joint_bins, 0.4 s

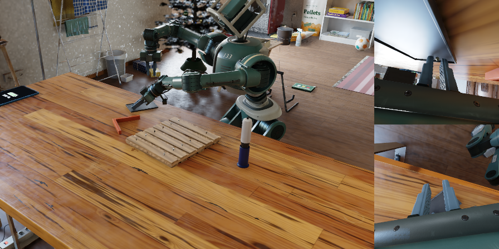R joints 115 69 -103 117 -77 95 -14, 386 -301 892, 0 1 -100, -88 47 1, 23. L joints 90 -3 -110 87 -143 59 90, 525 -151 778, 70 -31 -65, 41 91 1, 14. Torso joints 244. Base. Camera 965 1601 1592, -34 -82 -45, -93 38 2

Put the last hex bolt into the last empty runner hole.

128 128 128 128 128 128 128 53 128 128 128 128 126 128 129 0 128 128 128 128
